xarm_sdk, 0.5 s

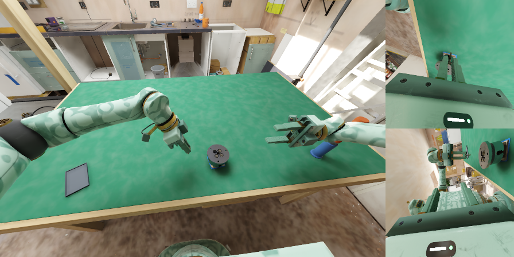R 417 -301 200, -1 100 1, 0 1 -100, 52. L 453 -17 113, -17 -42 -89, 98 0 -19, 11. Base. Camera 182 -9 523, 67 -7 -74, -11 -99 0
right.set_servo_cartesian([416.8, -300.8, 199.9, -89.2, 0.3, 0.5])
right.set_gripper_position(399)
left.set_servo_cartesian([452.8, -17.4, 113.5, -168.0, 24.6, 94.9])
left.set_gripper_position(82)
base.move(0.0, 0.0, 0.0)

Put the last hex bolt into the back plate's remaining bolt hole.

right.set_servo_cartesian([416.8, -300.7, 200.0, -89.3, 0.3, 0.5])
left.set_servo_cartesian([451.6, -112.5, 116.4, -179.1, 37.3, 76.6])
left.set_gripper_position(0)
base.move(0.2, 0.2, 0.0)
